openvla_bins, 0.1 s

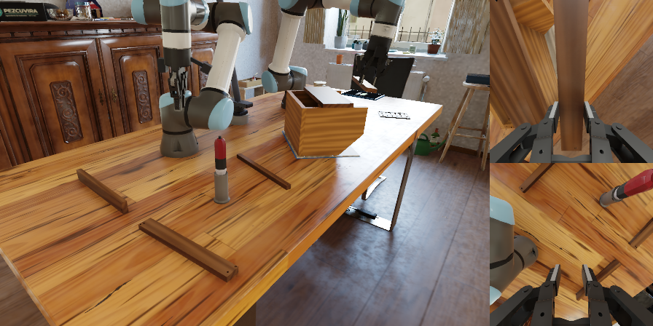R -192 -182 923, -5 90 43, -5 43 -90, 33. L 459 -312 1169, -15 90 41, 98 20 -7, 36. Camera 489, 1 -90 -43

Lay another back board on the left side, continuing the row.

112 137 130 127 140 133 98 118 131 127 130 118 124 78
